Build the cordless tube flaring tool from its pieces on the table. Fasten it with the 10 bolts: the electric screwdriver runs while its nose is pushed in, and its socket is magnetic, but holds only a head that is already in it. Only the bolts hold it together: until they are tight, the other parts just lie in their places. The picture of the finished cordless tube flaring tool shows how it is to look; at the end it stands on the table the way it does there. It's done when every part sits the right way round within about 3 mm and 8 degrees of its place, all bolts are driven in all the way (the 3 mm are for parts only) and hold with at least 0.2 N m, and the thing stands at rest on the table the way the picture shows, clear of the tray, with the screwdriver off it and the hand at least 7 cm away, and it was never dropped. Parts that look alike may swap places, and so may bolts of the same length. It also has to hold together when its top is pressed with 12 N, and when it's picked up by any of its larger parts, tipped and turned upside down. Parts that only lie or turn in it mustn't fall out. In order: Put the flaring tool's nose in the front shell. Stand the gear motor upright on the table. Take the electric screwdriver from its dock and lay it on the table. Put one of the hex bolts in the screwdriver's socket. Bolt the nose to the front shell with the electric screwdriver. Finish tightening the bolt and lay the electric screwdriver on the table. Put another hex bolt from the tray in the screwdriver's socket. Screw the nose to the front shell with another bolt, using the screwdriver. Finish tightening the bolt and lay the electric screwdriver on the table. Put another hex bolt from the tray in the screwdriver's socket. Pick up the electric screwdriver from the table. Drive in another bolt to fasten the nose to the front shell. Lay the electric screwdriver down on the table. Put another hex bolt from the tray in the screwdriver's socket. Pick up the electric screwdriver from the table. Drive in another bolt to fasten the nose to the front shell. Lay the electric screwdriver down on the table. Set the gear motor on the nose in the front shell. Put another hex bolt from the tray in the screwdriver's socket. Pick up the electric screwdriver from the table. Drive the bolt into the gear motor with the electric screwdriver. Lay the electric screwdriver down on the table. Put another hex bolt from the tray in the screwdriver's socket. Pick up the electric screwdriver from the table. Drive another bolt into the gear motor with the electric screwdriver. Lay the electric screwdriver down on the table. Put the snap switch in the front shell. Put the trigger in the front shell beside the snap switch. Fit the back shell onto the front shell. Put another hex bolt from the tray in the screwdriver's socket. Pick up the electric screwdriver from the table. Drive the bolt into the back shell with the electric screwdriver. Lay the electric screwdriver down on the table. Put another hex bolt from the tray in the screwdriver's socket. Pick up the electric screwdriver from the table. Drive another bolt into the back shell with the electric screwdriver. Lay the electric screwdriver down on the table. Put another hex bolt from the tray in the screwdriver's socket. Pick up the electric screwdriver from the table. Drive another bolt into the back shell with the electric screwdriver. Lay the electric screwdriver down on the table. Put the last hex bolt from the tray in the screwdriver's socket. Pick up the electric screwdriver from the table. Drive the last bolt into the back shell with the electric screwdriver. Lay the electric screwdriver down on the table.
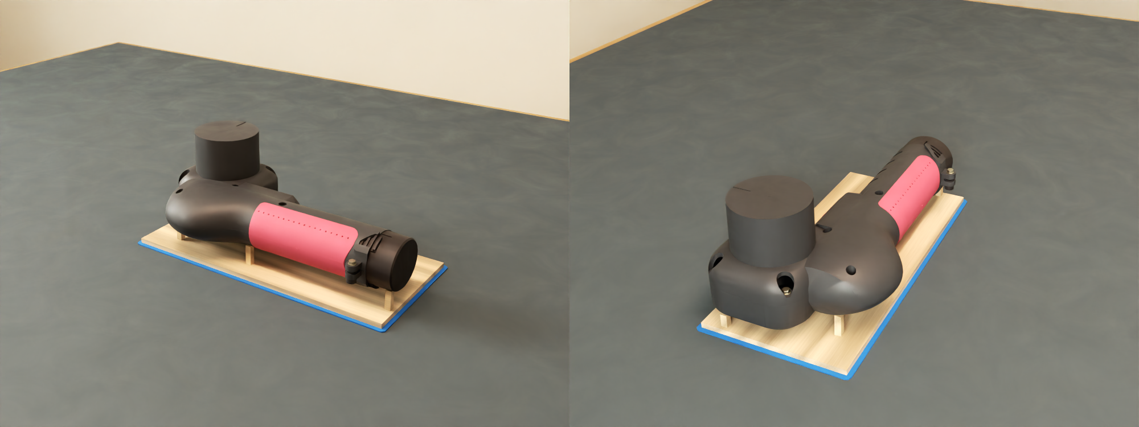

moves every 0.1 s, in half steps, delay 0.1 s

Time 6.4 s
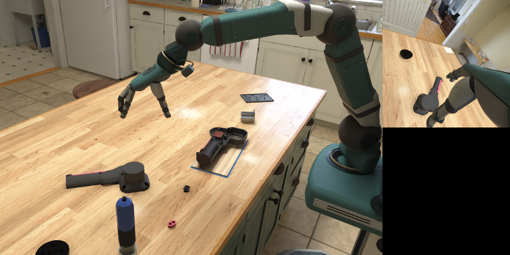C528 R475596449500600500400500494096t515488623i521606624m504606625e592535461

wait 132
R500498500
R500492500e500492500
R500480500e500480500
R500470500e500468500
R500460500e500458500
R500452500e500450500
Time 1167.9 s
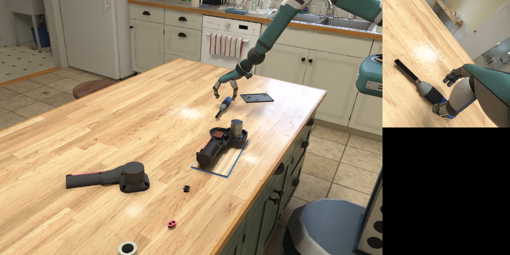C528 R547645606501600504405499532058t515510624i524584625m507584625e621519580

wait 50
Rt500499500i500501500m500499500
Rt500494501i498507501m499487495
Rt500486501i495514501m498471480
Rt500481499i494516499m499466462
Rt500484498i494514497m501474460
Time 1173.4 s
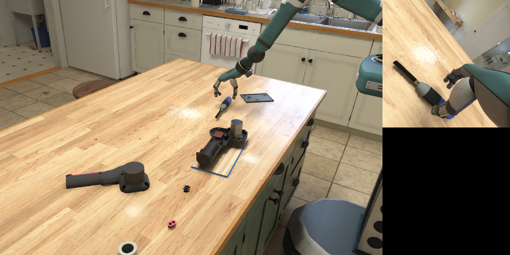C528 R547645606501600504405500532063t515500625i521595627m505562612e621519580

Ri496508497m501488471
hold
Rm500499494
Rm500500497
hold
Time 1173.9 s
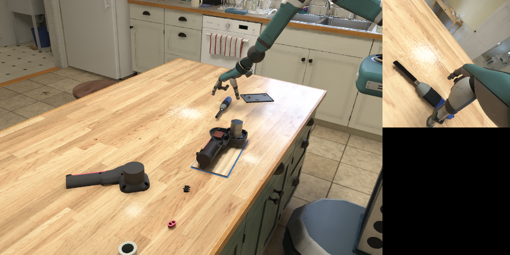C528 R547645606501600504405500532071t515488623i516605623m506543575e621519580

R502498500
R513488507500504500500
R528476519498508500500t500508501i500492502
R551476539498514502500t500516501i499481497
R570486552498520502500t500515499i500482496
R579494561496524504500t500512494i500486488
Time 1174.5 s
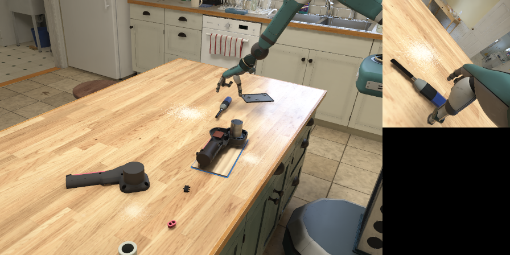C528 R553641610501600503407499537059t515495624i515596625m506543574e624515582

R578496565496526504500t500511487i501488485
R576500567496526504500t501511485i501490489
R576500567496526504500t501511488i501490494
R578500565496528504500t501512494i501491499
R582500566495530506500t501510497i502488500
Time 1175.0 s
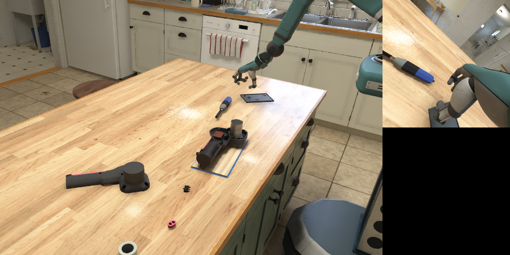C528 R574641627497600499419498559026t516517608i517573608m506543574e634509593

R584498568495530506500t501511499i501495500
R582498568498528504500i501495500
R571502557498524504500
R556510543498520504500t500498500i500498499
R538516529500512502500t500501498i501492497m500500498
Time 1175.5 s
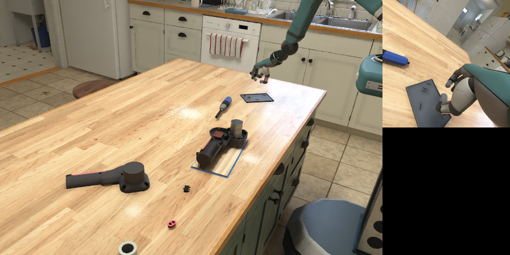C528 R593641642491600497436497577008t517530607i518563608m506543574e643508602

R524518520500506500500t501509495i502487493m500500497
R515514511t501513494i502486493m500500497
Rt500499502i499506503m500500502
R502500502500500500500t500495504m500500502
Rm500500502
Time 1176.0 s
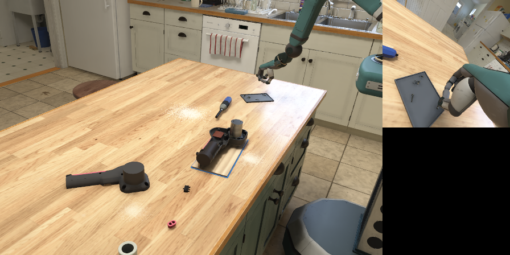C528 R598644645491600497440496580000t518535604i519556605m506543572e643510604

Rm500501501
hold
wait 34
R498502500
R488508497
R474516494498498500500
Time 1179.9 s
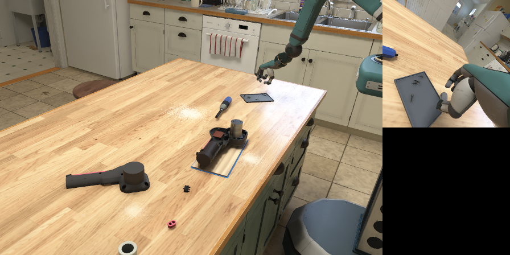C528 R597644645491600497440496580007t518531607i518563608m506544574e643510604

R463526493496496500500
R455532492496496500500
R451532490494496499500
R447530489
R449530491496498502500
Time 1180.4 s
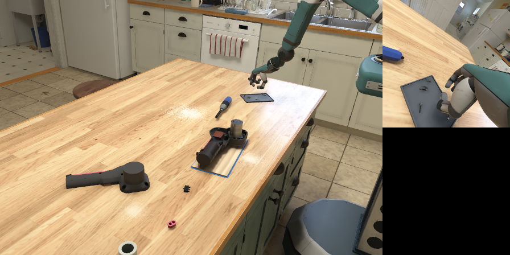C528 R587651643491599493437500578007t518531607i518563608m506544574e636519604

R451532492496498500500
R459538490496498500500
R469540491498498500500
R482530496
R494518499
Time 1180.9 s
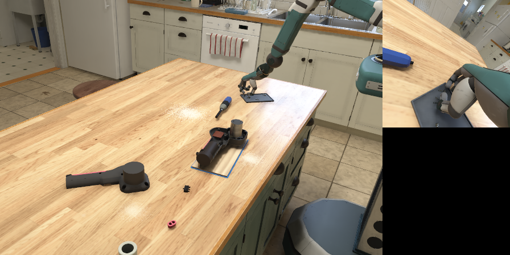C528 R576660641492599489435503576007t518531607i518563608m506544574e630528604

R500510500
R500510498500500500500
Ri499502502
Rt500505500i500497502
hold
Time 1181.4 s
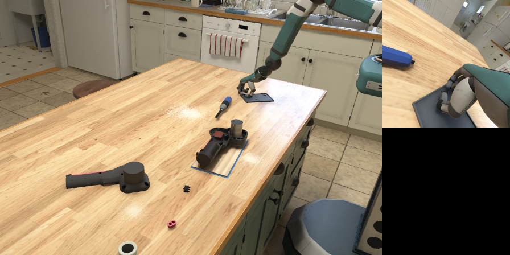C528 R576661641490599490436501576006t518531607i518561606m506544574e630529604

hold
R504510496i500497501
Rt499502500i500497502
Ri500497502
Rt500496500i500497502
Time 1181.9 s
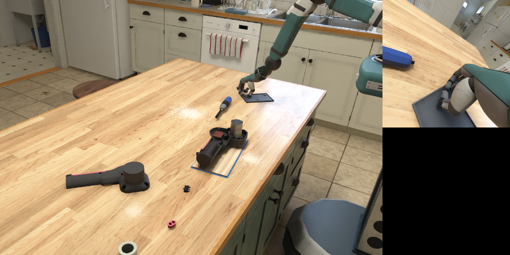C528 R575661641490599490436501576000t518537607i519557607m506544574e630529604

Ri500495500
hold
Rt500500499i500499499
Rt500504499i500498499m500500499
Rt500505498i500498498m500500497
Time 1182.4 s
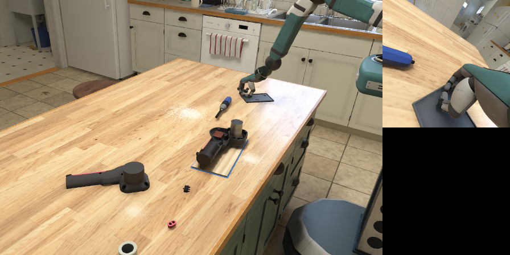C528 R576661641490599490435501576000t518534606i519554607m506544574e630529604

hold
Ri500498499m500500497
Rm500500497
Rm500500497
Rm500500497
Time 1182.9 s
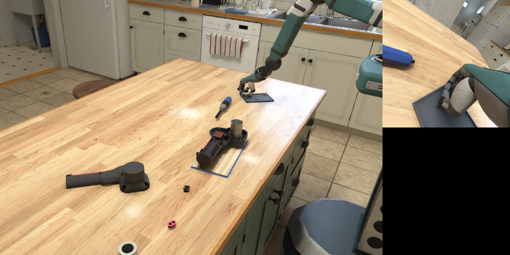C528 R576661641490599490435501576000t518538604i519553606m506544569e630529604

Ri500499500m500500497
Rt500501500m500500497
hold
hold
Ri500499500
Ri500499501
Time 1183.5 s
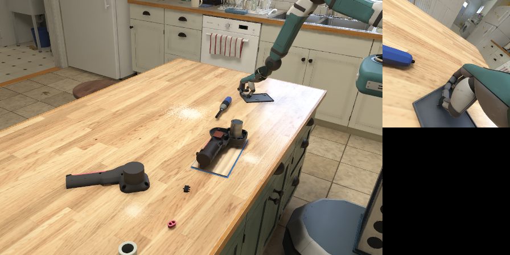C528 R576662641490599490435501576000t518539605i519552606m506544565e630529604

Rt500498501i500502502m500500502
Rt500496502i499506502m500498504
Rt500494502i499509502m500500507
Ri499509502m500501505
Ri498510502m500501504
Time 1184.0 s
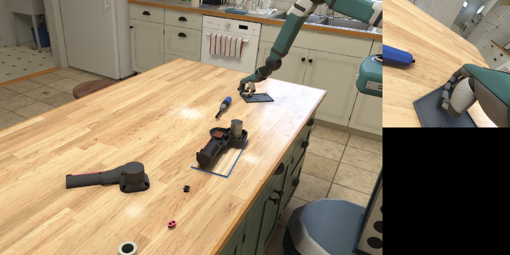C528 R576662641491599490435502576000t518534606i519555606m506543570e630529604

Ri498509503
Rm500500502
Rt500505500i500499502
Ri500497502
Ri500497501
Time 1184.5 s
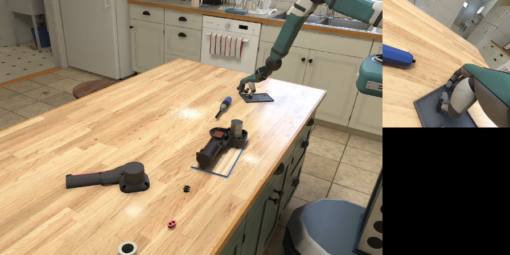C528 R576661641490599490435501576002t518535607i518560607m506544574e630529604

Ri501496501
Ri501496501
Rt500501500
Rt500502500i500495500
Rt500503500i500495500
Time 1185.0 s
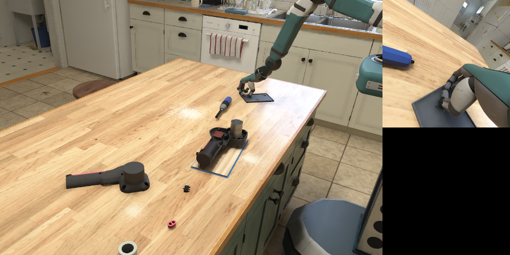C528 R576661641490599490436501576000t518538607i519556608m506544574e630529604

Rt500504500
Rt500500499i500499500
Rt500502498i501497498m500500499
Rt500503498i501496498m500500497
hold
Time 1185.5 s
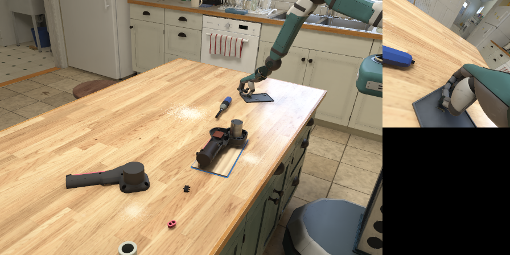C528 R576661641490599490435501576000t518540606i519553608m506544573e630529604

Rm500500497
Rm500500497
Rm500500497
Rm500500497
Rm500500497
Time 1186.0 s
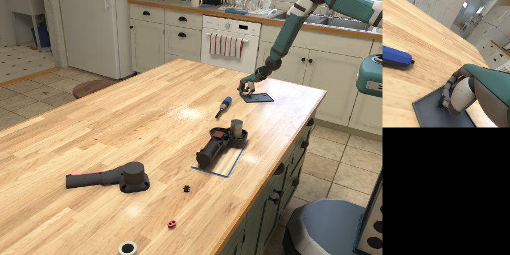C528 R576661641490599490436501576000t518541606i519553608m507544568e630529604

R502508496m500500497
hold
R502506496
R502504496
R502502496
R502498496
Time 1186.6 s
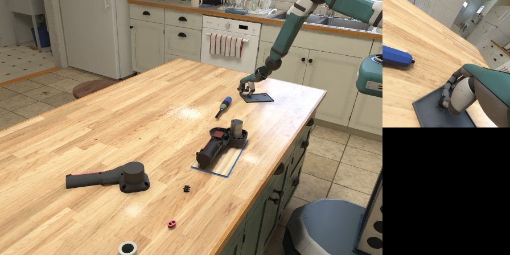C528 R576661641491599490436502576000t518541606i519553608m507544565e630529604

R502494498
R502488500
R502484500
hold
hold
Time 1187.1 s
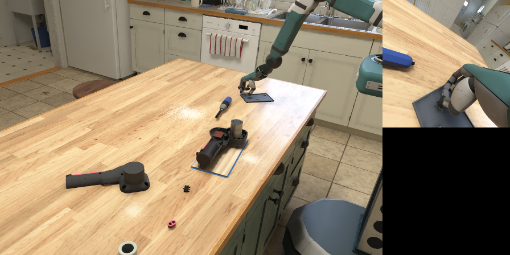C528 R576659641491599490435502576000t518540607i519553608m507544565e631526603

hold
hold
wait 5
R500496500t501504497
R500476500i501495497m500501499
R498456496t501505497m500501498
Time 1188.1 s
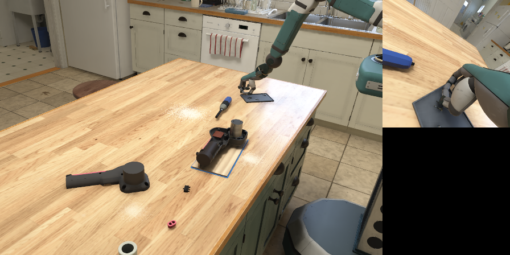C528 R576658641491599489435502576000t518540606i519553608m507544565e631526603

R486446473502494504500
R473450447505488507500
R461468422507482511500
R458490408507480513500
R457502400507480513500
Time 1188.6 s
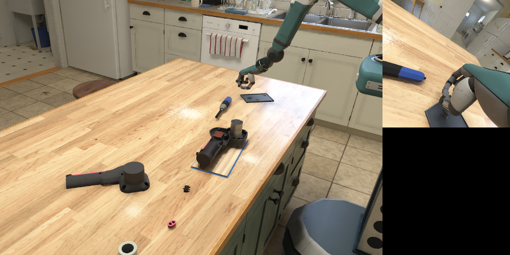C528 R570647629486599493429495570000t518540606i520553608m507545563e631517596

R455502402507480515500
R452500403507478515500
R450500403507478515500
R448500405507478515500
R450502405505480516500
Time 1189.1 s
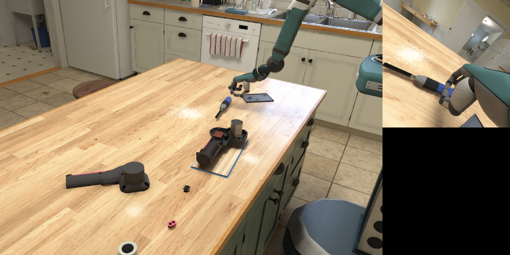C528 R557647603474597496418480553000t518540606i520553608m507545563e622519582

R452504403505480516500
R456506404505480516500
R454502404503480514500
R452500403503480514500
R453498401503480516500
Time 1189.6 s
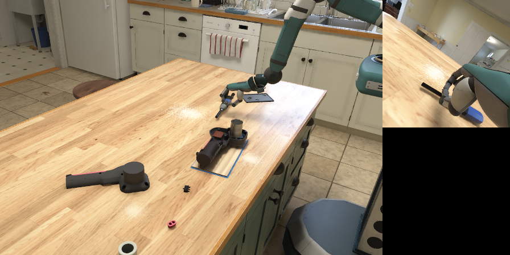C528 R545648581464593495413469539000t518540606i520553608m507545563e616524572

R458506406501482514500
R466534433501488510500
R473564465499494506500
R476562496
R481538514500502502500
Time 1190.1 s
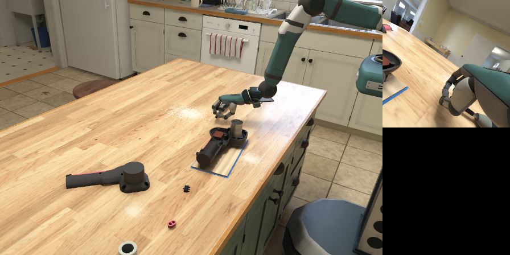C528 R535657565456590491413460529000t518540606i520553608m507545563e610538562

R490514519
R497502516500502502500
hold
R502500504
R502500502500500500500
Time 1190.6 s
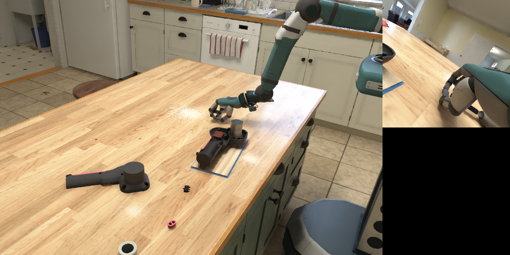C528 R533659568455589492414459530000t518540606i520553608m507545563e610541564

hold
R500500500
hold
hold
Rt501505497
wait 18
Ri500496498
hold
hold
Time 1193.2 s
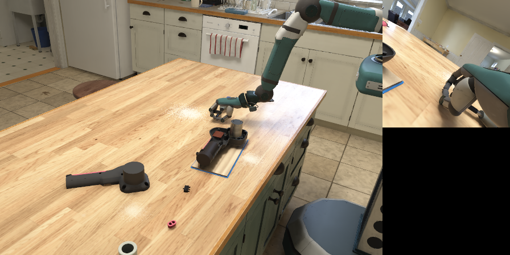C528 R534659568455589492414459530000t518540606i519553608m507545563e610541564

hold
hold
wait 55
R500498502
R497496506
hold
